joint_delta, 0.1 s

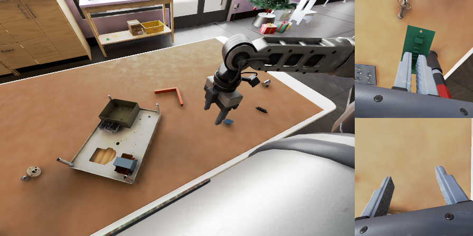R joints 75 77 -80 136 -93 86 152, 297 -258 893, -3 6 -100, -100 5 3, 63. L joints 100 87 -93 110 -87 98 -47, 355 425 962, -1 1 -100, -94 -33 1, 9. Torso joints 376. Base. Head -25 54. Camera 106 -31 1239, 53 -25 -81, -42 -91 0

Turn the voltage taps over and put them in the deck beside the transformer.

R459573477476452452489500 L502426487517511478630498 T504 B500500500 E501500
